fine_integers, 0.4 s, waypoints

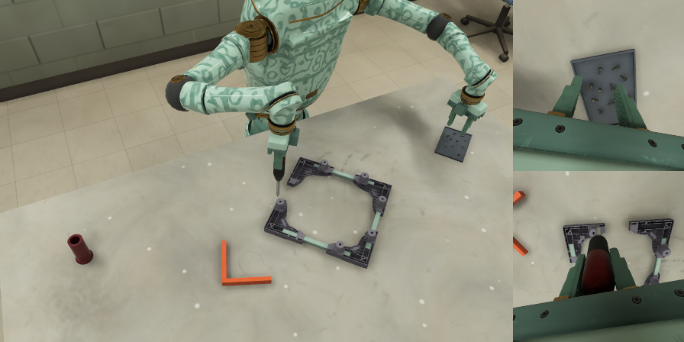R 438 -412 212, 1 1 -100, -60 80 0, 32. L 599 277 48, 0 0 -100, 100 -4 0, 46. Base. Camera 1022 -974 1086, -51 42 -75, 63 77 0
43764,-41206,21248,-9854,29757,81,3173,59858,27694,4818,22675,21709,-7,4572,0,0,0

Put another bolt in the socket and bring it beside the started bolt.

43825,-41165,20560,-9855,29756,78,0,59828,27752,4763,22672,21708,-5,4573,-1,-3,0
